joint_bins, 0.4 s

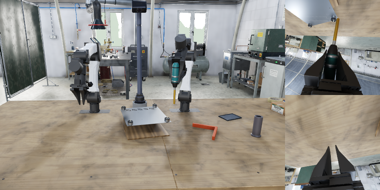R joints -5 -16 114 60 90 0, 307 -322 139, 37 -3 -93, 9 100 0, 18. L joints 22 -18 100 47 87 -2, 368 169 265, 71 -34 -62, 43 90 0, 33. Camera 1451 -45 502, -96 4 -27, 4 100 0

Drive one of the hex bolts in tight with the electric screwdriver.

128 128 128 128 128 128 61 186 101 149 134 131 131 78
